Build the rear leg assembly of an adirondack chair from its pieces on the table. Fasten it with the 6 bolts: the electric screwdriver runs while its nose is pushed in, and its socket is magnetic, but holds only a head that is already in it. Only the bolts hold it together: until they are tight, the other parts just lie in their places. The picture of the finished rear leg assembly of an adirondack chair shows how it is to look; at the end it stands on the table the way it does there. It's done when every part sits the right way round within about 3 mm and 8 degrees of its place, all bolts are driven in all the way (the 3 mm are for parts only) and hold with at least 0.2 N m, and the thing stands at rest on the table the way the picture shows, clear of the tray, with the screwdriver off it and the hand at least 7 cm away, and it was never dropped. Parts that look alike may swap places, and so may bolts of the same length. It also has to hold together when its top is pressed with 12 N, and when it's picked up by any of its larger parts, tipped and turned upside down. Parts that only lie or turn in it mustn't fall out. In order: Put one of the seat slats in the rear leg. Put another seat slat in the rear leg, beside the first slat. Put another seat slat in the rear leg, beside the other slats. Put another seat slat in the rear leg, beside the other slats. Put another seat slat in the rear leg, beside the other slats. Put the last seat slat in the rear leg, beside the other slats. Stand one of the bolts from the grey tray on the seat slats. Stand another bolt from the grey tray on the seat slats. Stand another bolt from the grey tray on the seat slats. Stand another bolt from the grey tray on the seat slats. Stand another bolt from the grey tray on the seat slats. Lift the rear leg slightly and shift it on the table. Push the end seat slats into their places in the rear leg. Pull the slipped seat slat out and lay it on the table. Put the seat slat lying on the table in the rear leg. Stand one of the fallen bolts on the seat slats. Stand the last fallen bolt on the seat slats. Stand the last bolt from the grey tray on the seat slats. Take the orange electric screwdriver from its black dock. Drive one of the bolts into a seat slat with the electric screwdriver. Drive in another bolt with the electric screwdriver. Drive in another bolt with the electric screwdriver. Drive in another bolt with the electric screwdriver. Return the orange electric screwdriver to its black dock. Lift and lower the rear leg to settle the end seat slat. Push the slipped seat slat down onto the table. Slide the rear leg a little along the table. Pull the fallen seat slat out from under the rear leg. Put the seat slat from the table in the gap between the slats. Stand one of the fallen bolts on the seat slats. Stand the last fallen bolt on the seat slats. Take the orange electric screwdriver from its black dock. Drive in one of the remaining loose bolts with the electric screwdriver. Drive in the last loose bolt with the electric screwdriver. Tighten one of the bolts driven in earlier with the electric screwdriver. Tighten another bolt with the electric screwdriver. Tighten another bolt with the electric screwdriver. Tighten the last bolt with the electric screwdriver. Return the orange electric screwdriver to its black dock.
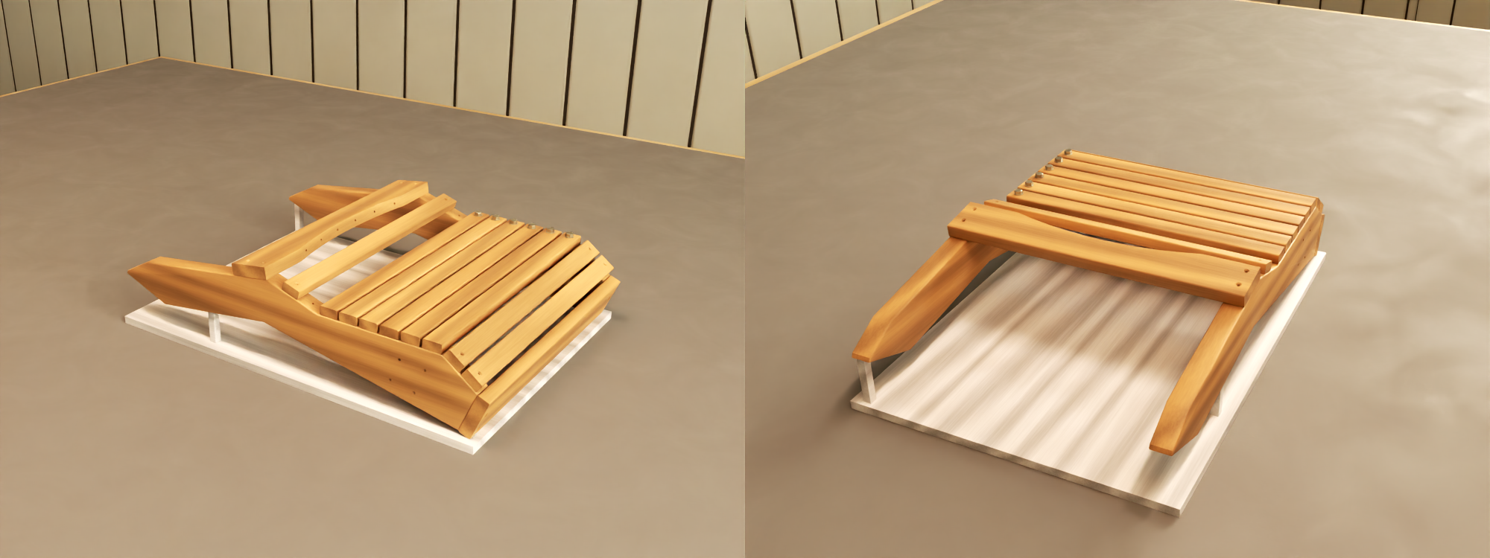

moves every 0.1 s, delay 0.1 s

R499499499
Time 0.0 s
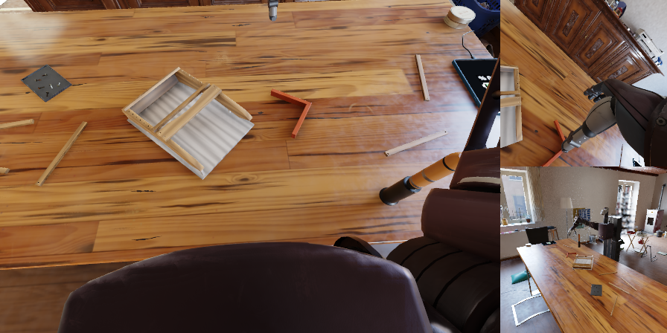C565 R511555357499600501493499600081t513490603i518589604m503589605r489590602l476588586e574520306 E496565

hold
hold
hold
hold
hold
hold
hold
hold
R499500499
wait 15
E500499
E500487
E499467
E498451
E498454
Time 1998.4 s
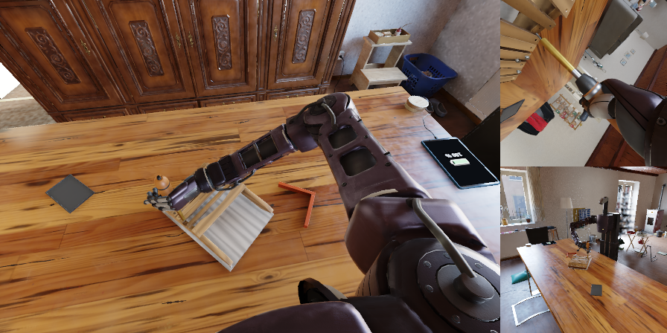C554 R443623321404510527475518405000t516559594i518563606m504535602r490551602l479576591e540570326 E476553

Rt502518486r499499500
Rl500501500
hold
Rt502519485r500502500
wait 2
Rr500497499
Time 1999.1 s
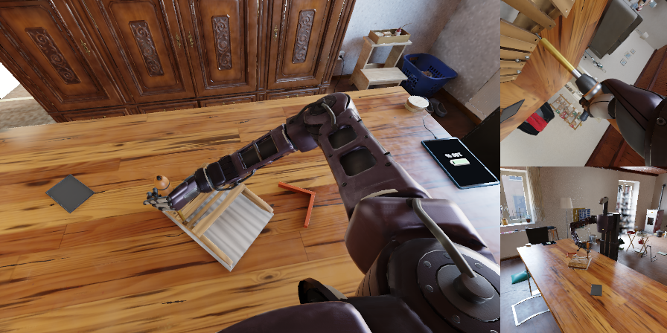C554 R443623321404510527475518405000t516559595i518563606m504535602r490553602l478577591e540570326 E476553

Rr500495499l501501500
Rr500496499
Rr500501500
Rt503519484r500505501l501499500
Rt504521482i500490499m500494496l499495502
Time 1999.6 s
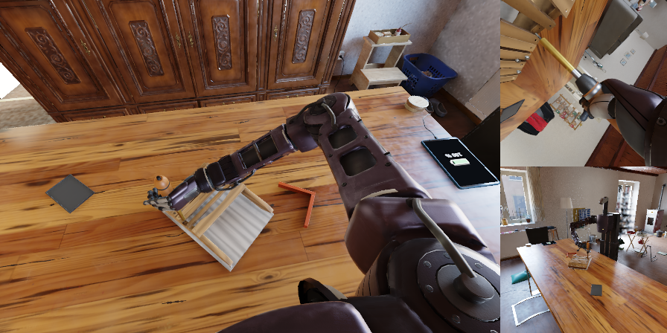C554 R443623321404510527475518405000t516559595i518563606m504535602r490549601l478577591e540570326 E476553

Rr500499500
Rt502519484m500495497r500496499l503498501
Rl505501499
Rr499500500
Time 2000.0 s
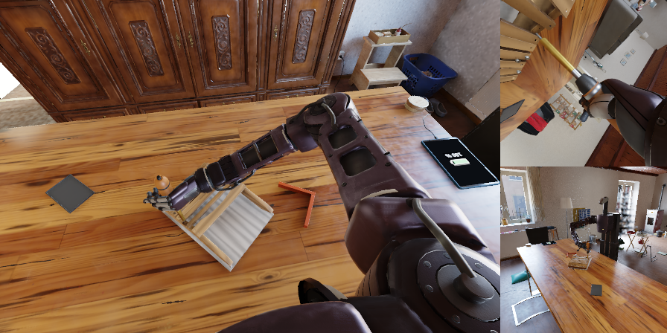C554 R443623321404510527475518405000t516559595i518563606m504534601r490551601l477573592e540570326 E476553

Rr500503501l502503499
Rm500496498
Rr500501500
Rr500498499
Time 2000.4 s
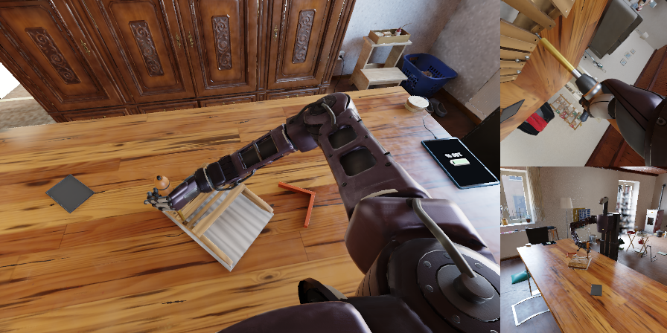C554 R443623321404510527475518405000t516559594i518563606m504535601r490552601l480576591e540570326 E476553

Rm500497499r500497499l501501500
Rr500497499
Rl501501500
Rm500496498r500500501
hold
Rr500502501
Rt503520483m500494496r499504501l498497501
hold
Rt503519485m500496498r499501500l502499500
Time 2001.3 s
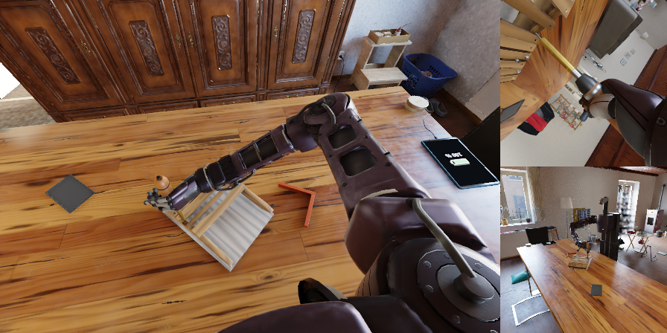C554 R443623321404510527475518405000t516559594i518563606m504535601r490551602l479575591e540570326 E476553

Rr500497499l504500500
Rt502519484l505501499
hold
Rr500501500l502501499
Rt503520482m500494496l497498501
